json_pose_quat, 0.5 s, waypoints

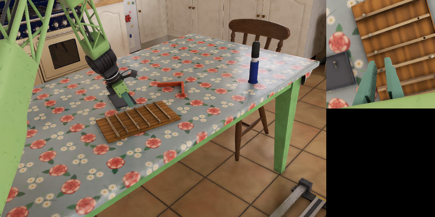R 891 -101 49, 17 -32 -93, -89 -46 0, 18. Base. Camera -150 -360 633, 86 10 -50, 8 -99 -7
{"arm": {"position": [0.891, -0.101, 0.049], "rotation": [0.096, 0.839, -0.513, 0.157], "gripper": 0.018}, "base": [0.000, 0.000, 0.000]}

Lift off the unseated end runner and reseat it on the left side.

{"arm": {"position": [0.860, -0.082, 0.050], "rotation": [0.111, 0.947, -0.302, -0.013]}}
